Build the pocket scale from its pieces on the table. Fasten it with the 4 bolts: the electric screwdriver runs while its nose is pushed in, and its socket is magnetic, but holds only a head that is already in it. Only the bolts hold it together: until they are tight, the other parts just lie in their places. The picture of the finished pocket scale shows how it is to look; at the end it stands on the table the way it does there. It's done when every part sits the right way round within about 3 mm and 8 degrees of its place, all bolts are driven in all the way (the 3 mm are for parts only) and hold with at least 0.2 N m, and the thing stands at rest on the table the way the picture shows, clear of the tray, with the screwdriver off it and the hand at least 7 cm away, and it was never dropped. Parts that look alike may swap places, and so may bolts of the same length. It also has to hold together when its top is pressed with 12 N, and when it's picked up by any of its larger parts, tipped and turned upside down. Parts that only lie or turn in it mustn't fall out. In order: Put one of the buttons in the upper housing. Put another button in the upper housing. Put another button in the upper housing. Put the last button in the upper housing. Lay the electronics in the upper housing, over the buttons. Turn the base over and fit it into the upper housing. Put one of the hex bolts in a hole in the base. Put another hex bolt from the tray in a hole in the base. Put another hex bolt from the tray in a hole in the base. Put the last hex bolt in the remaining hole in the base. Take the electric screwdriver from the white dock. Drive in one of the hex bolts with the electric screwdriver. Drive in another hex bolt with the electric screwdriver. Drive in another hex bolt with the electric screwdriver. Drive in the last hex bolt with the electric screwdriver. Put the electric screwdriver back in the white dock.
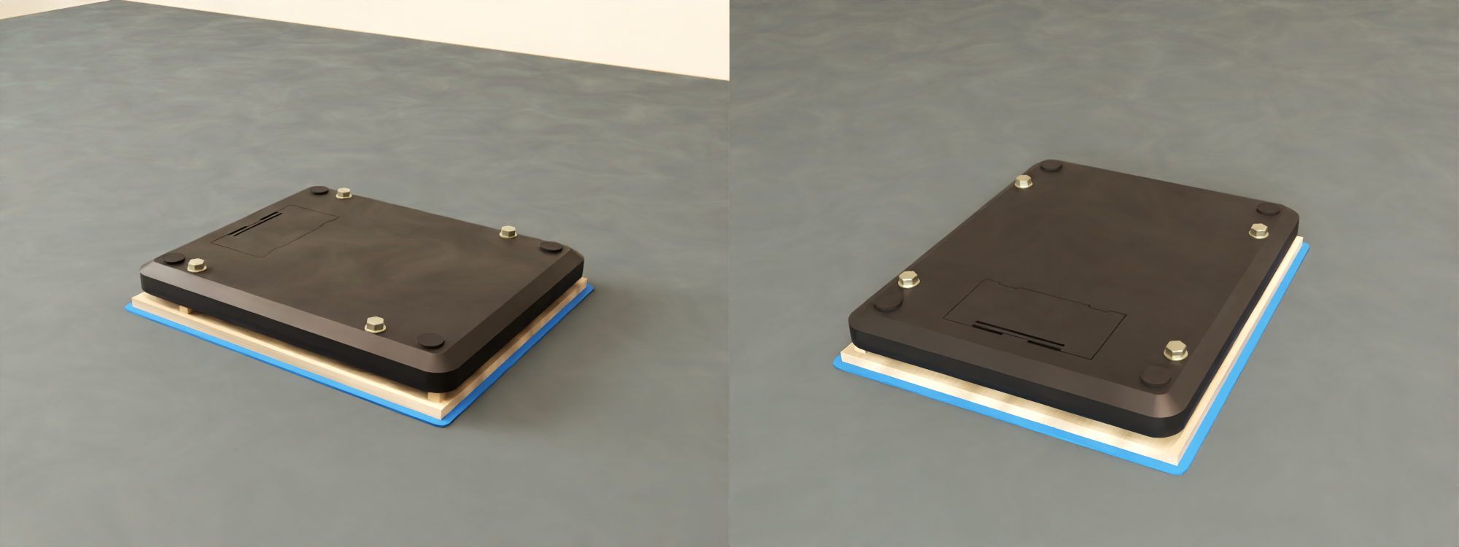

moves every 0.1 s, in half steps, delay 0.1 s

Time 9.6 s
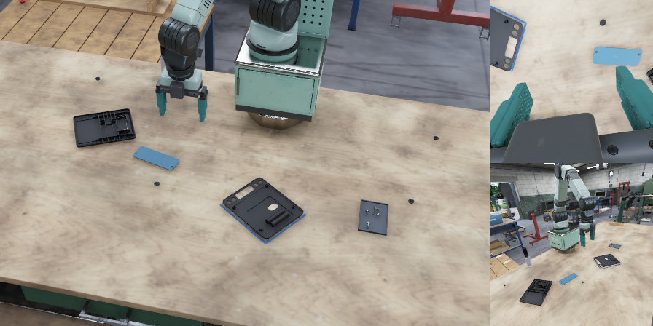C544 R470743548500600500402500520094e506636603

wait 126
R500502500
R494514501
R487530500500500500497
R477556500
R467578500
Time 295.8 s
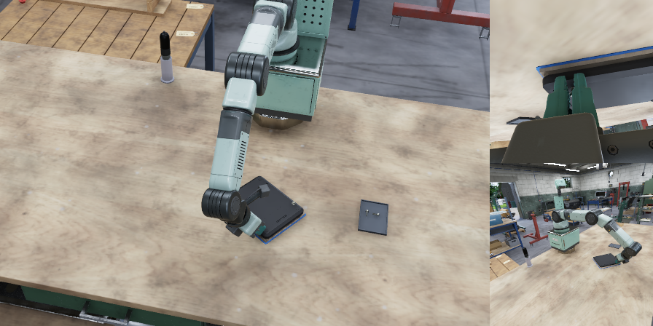C544 R522804506542582538433500574008e510711551

hold
hold
R502496501
R502482501
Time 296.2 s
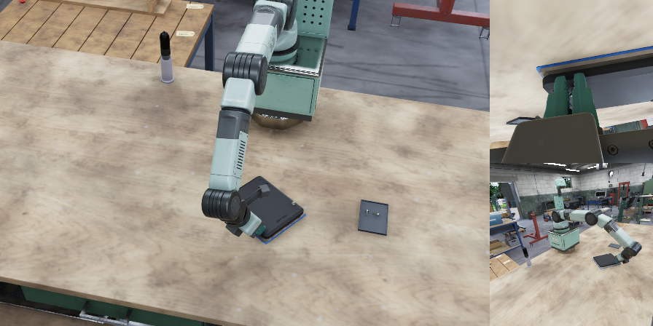C544 R522804506542582538433500574008e509711551

R513470502493498502500
R532466504484496505500
R561478509471490508500
R595492514460486513504
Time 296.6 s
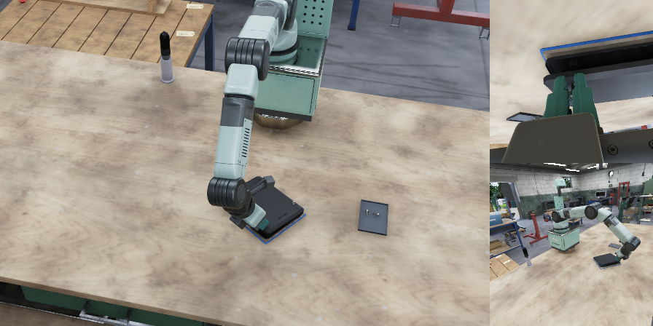C544 R524799506538587531431504572009e510701552

R620504518456484512500
R600504511451484518500
R592500507451482521500
R597500508452482524500
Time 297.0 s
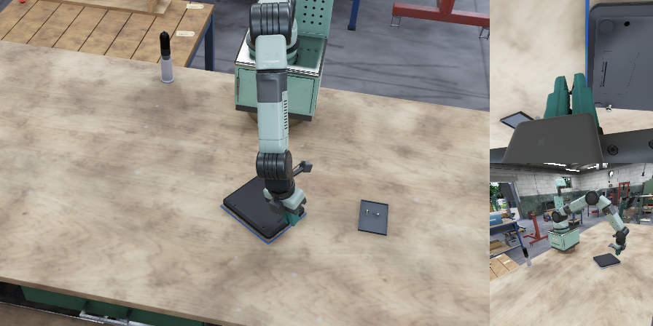C544 R546799509525597504422518560008e523680556

R595500507453484525500
R599500505454482528500
R594498506455484529500
R589496505458484529500
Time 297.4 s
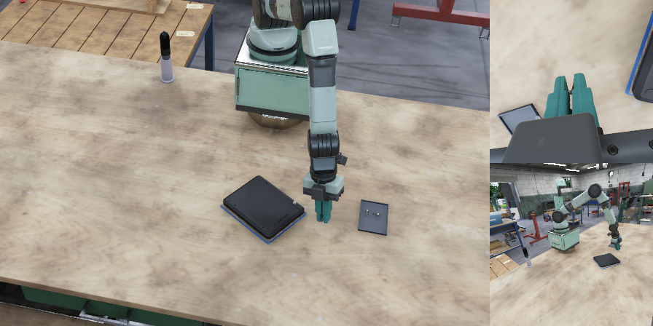C544 R567799511508596473411519542008e548671562

R586496505461486528500
R585494504463486529500e679544601
R582494504463488529500e666560616
R575498507467490527500
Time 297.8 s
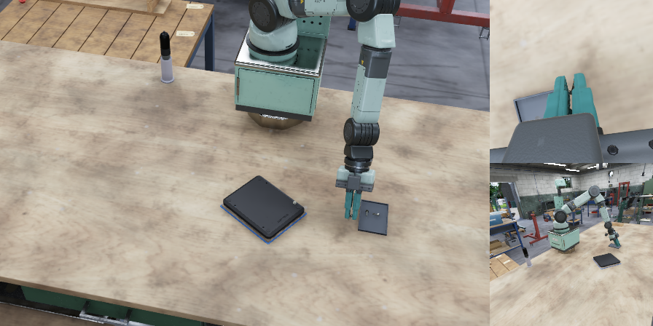C544 R585798512494585448404510527008e585675578

R556504505473492522500
R541518506482494514500
R523530503491498508500
R509534502
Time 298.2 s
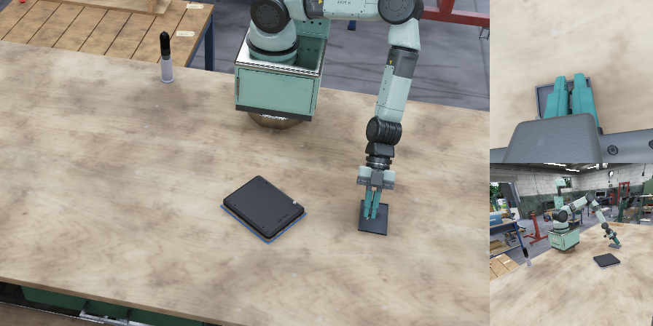C544 R595799514486574434402501522008e610690600

R503526500
R500514500
hold
hold
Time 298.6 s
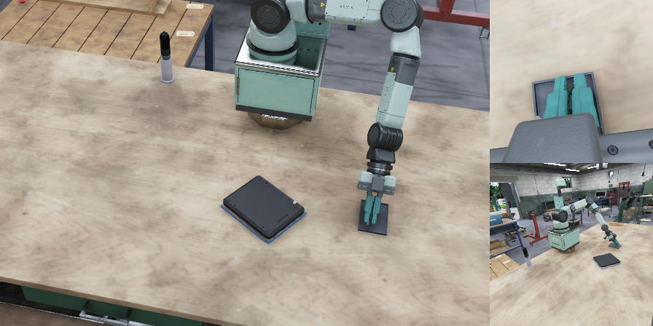C544 R596805514485573433402500522008e613697602

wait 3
R500502500
R500506500
R500506500
R498506499
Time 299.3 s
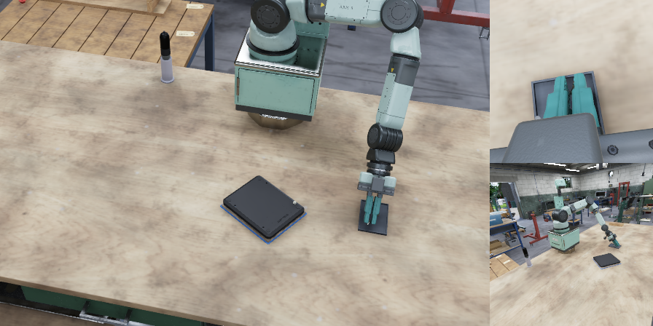C544 R596806514485573434402500522008e613698602

R498506499
R500508500
R500506500
R500506500
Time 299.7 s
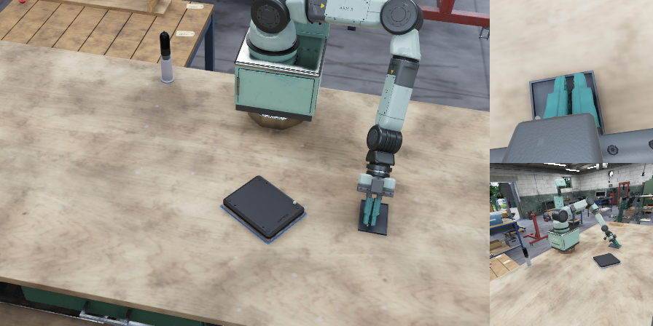C544 R596807514485573434402500522008e613699601

R500506500
R500506500
R500500500
hold
hold
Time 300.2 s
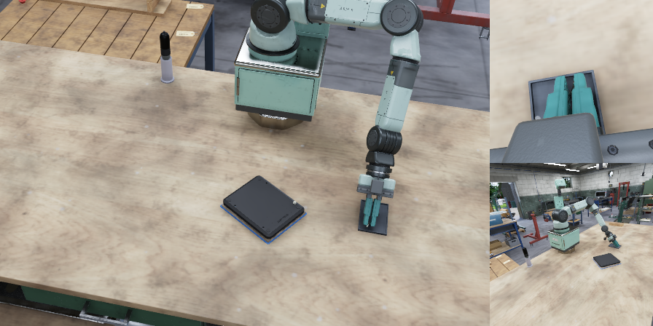C544 R596807514485573433402500522008e613699601

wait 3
R500500500500500500514
R500500500500500500504
hold
hold
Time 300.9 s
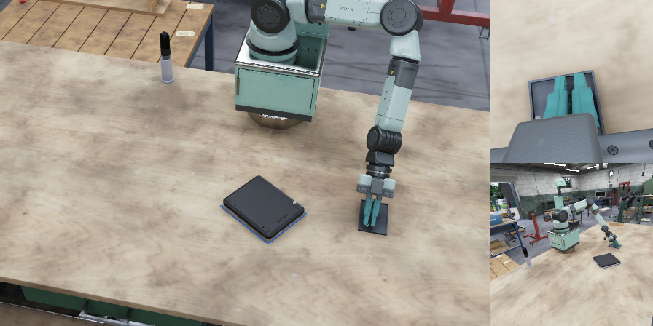C544 R596807514485573434402500522012e613699601

hold
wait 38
R500492500
R501484498500500500510
R500470500510500497500
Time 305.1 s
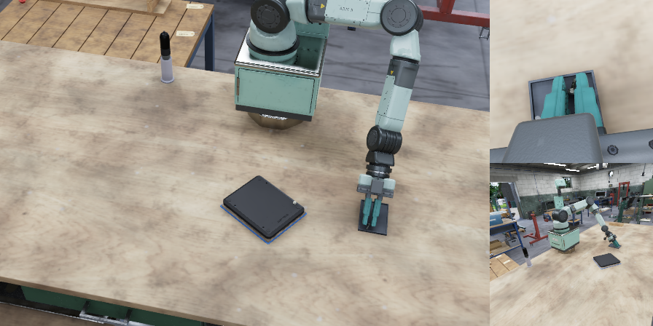C544 R596807514485573434402500522012e613699601

R497460500525500494500
R497460500542500491500
R500466500554500488500
R499474502560500488500
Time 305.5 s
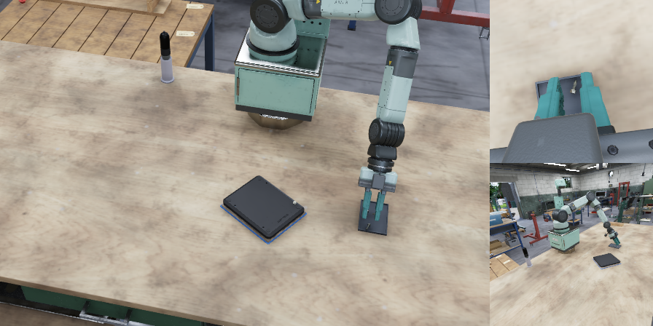C544 R596800514488584446402500522022e605686595

R500480503558500486500
R500496503543500490500
R499512502522500494500
R500518503
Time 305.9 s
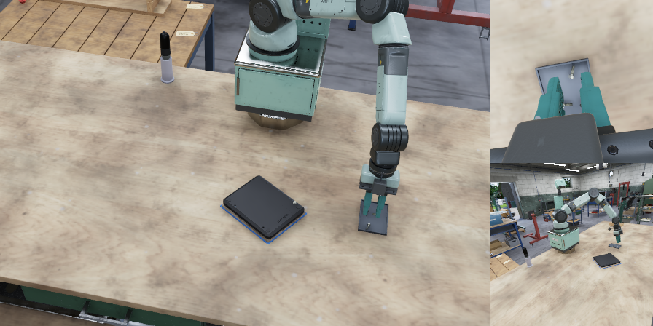C544 R596796514496598481402500522022e592680581

hold
hold
hold
hold
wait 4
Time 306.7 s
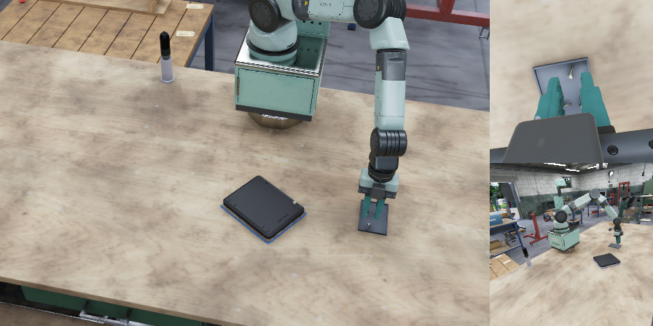C544 R596798514496599484402500522022e591681579

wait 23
R500500500499502502495
R501504498494506505500
R501508498486512509495
R500512497480516513497
R497512498476518515500
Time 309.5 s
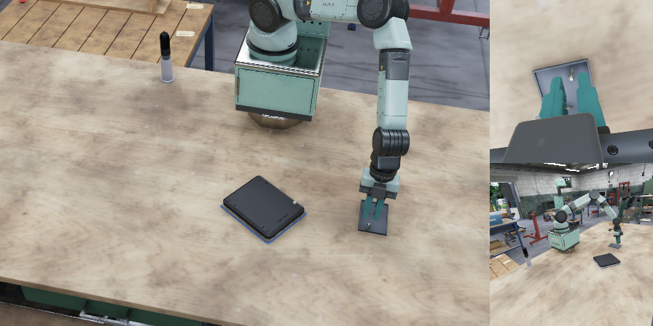C544 R596799514492598479404498526016e595683582

R500510497474520515500
R500510497472520514500
R498510499470518513500
R498510499470518513500
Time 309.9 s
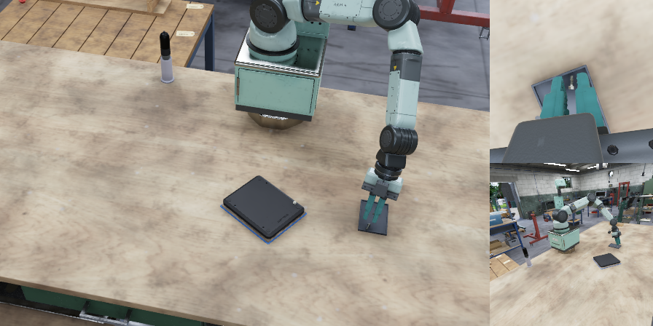C544 R596801513479591464409494541014e607692594

R498510499472518511500
R500510497473516509500
R500512497473514509500
R501514498480510507500
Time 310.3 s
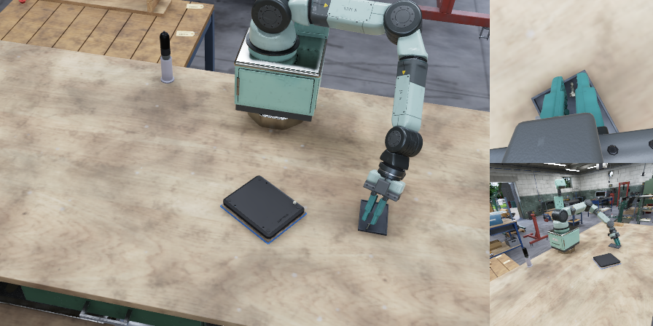C544 R595803513468581452414497552014e617708608

R500514500488506503500
R498514499
R500512500
R500508500
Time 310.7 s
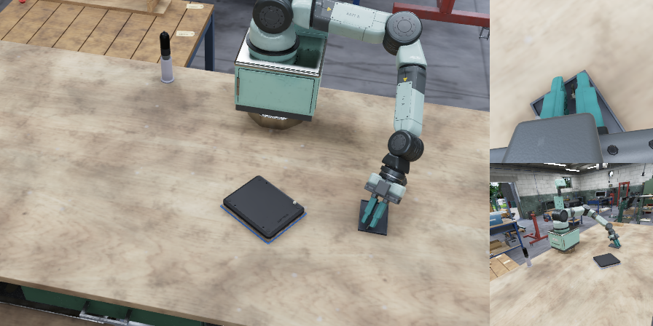C544 R595806513461573444418500558014e619719614

R502506501
hold
R500504500
hold
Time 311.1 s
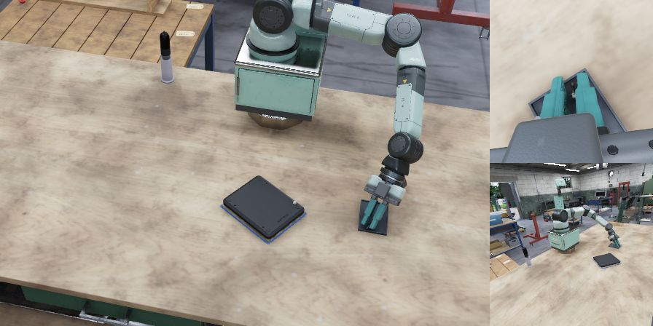C544 R595807513461573444418500558014e619720614

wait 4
Re496480485
hold
hold
hold
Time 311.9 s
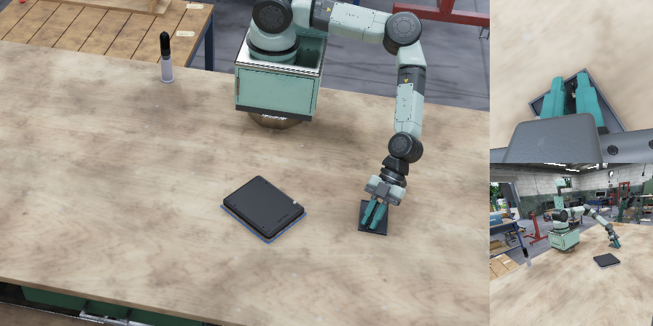C544 R595807513461573444418500557014e619718612

hold
hold
R500504500500500500495
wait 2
R500504500501500498497
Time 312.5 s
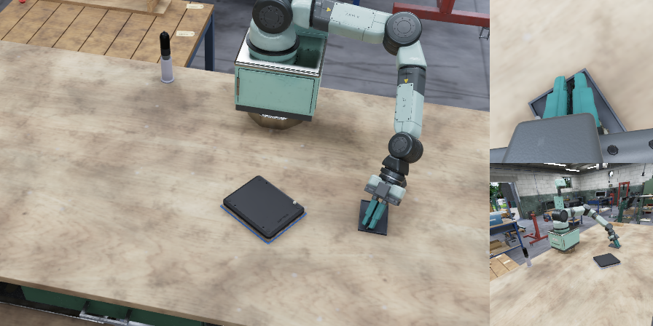C544 R595807513461573444418500557009e619718613

hold
R500504500
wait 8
R500502500504500498500
R500500503513500492500
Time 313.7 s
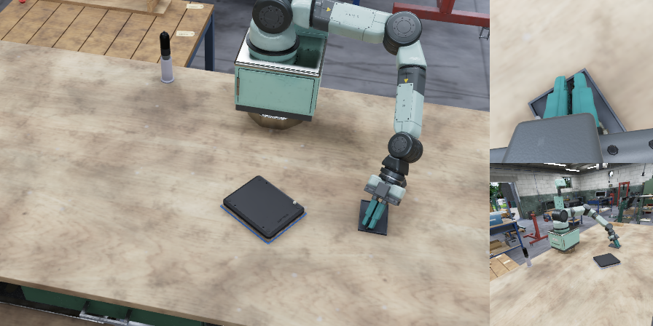C544 R595807513461573444418500557008e619718612

R501494506526500482500
R503484510542500471500
R503474510551500463500
R493468510554502458500
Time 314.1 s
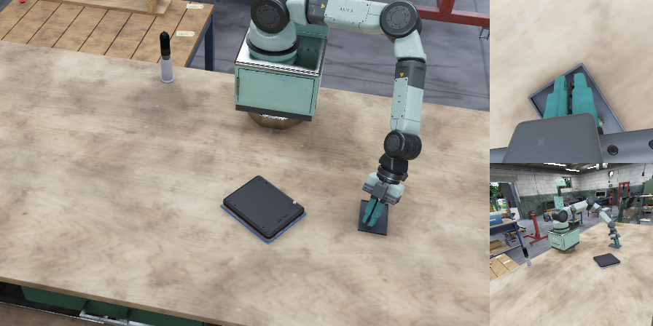C544 R596805514473589463418499557008e612702599

R470468503551502459500
R439476494538504466500
R416486489527506475500
R402490486524508478500
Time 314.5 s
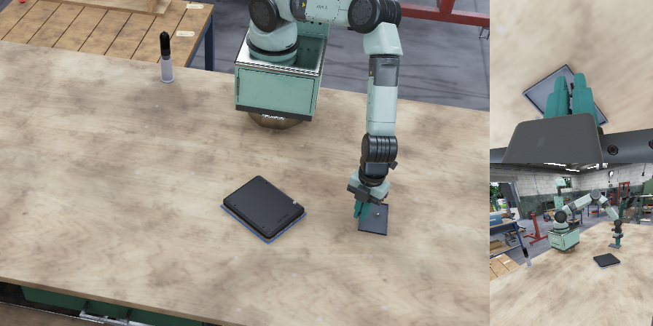C544 R587800514498600493420502559008e587682575

R401492485523508480500
R405492486520508480500
R405490486519508482500
R401490488522508481500
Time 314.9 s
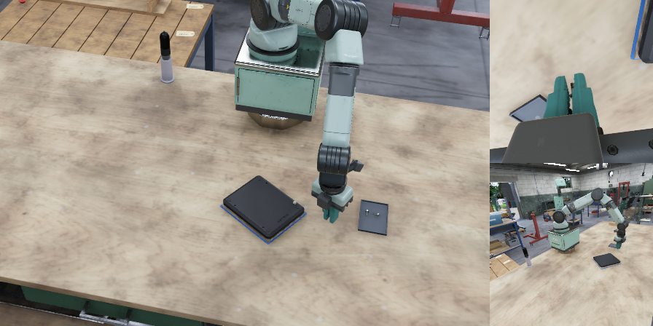C544 R569798512511599507423504564008e565680562

R401490488522508481500
R402490486522506481500
R402488483520506483500
R400488487520508483500
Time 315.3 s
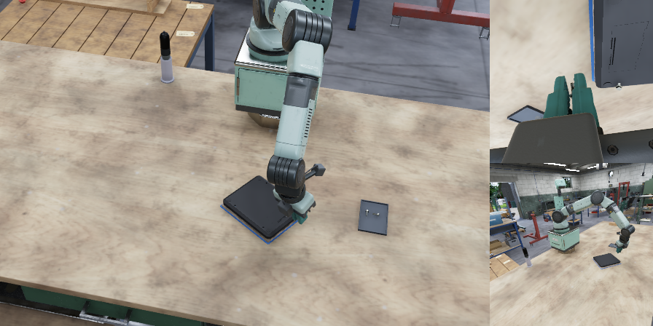C544 R545796508526594523427504569008e544684555

R404486487520508483500
R411490488522506484500
R428500488518504486500
R446520492513504490500
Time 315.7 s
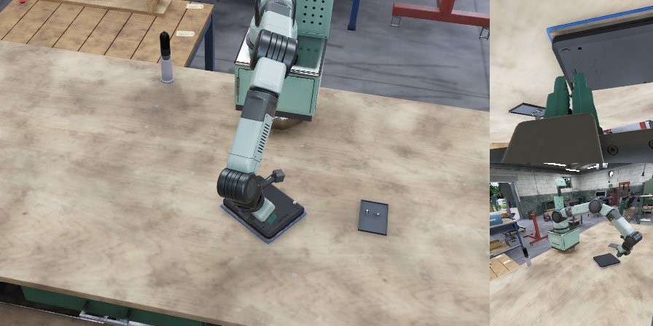C544 R525793505538585535431501573008e525697550

R465534493509502494500
R484538498
R496528499
R500514500
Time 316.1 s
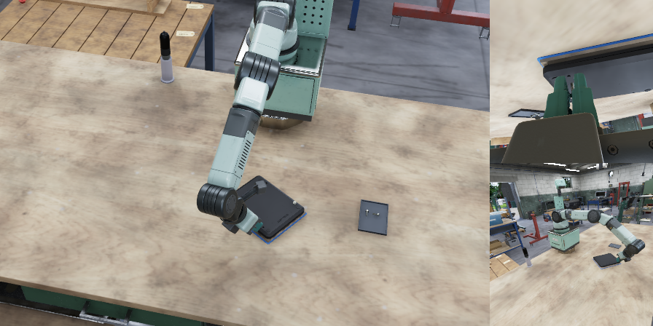C544 R519798504542582539432500574008e517712550

hold
hold
hold
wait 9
R506502502
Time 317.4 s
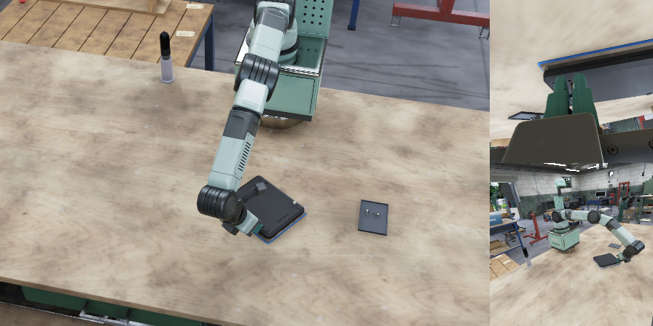C544 R519800504542582539432500574008e516713550

R511504506
R515506506
R514506508
R511506506
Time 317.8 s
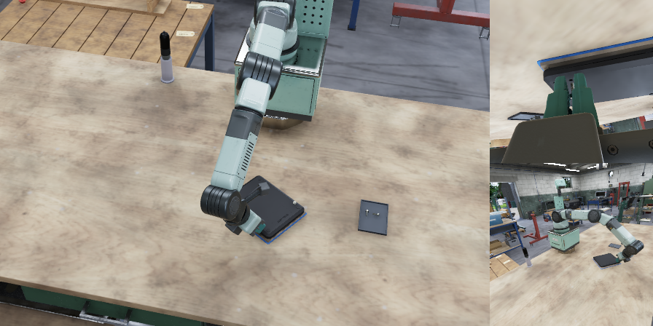C544 R522801505542582539432500574008e518712549

R506506505
R503506502
R502506501
hold
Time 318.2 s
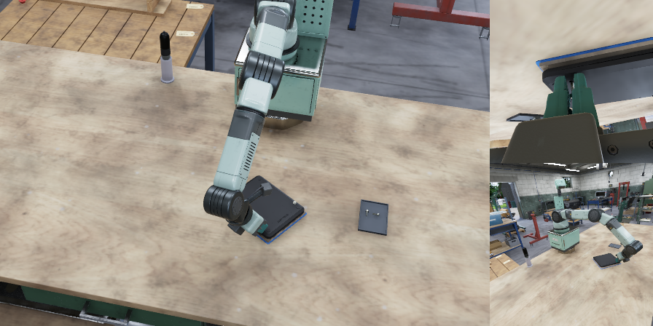C544 R523802506542582539432500574008e519711549

R500504500
R500504500
hold
R500502500
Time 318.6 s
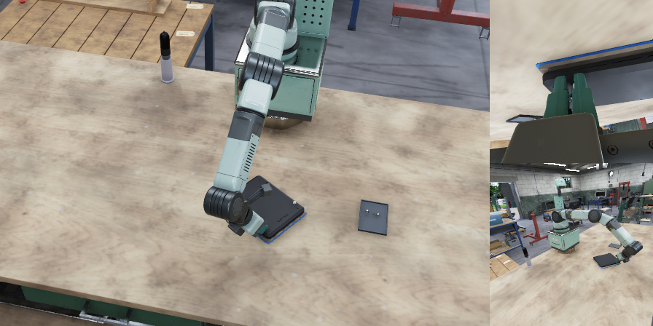C544 R523803506542582539432500574008e519712549

R502502501
R503500500
hold
R502500497
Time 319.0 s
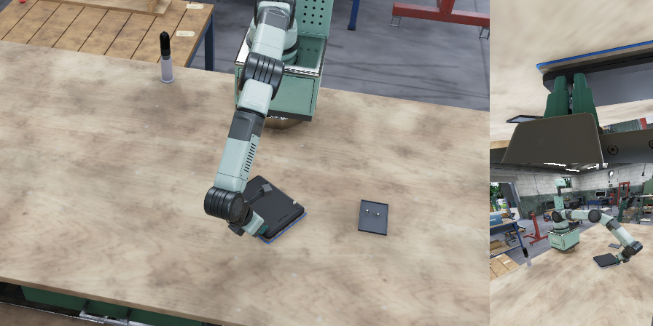C544 R523803506542582539432500574008e519712549

hold
hold
R500500500
hold
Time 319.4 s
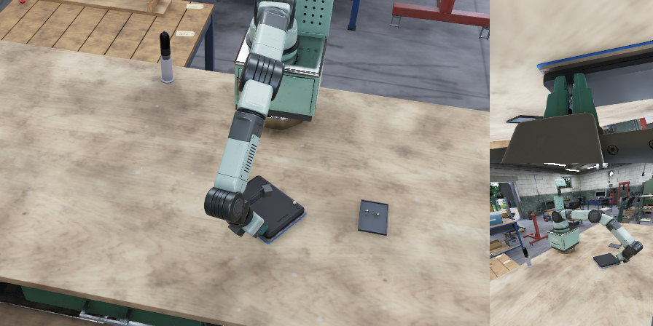C544 R523803506542582539432499574008e519712549

hold
hold
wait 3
Re471494505
hold
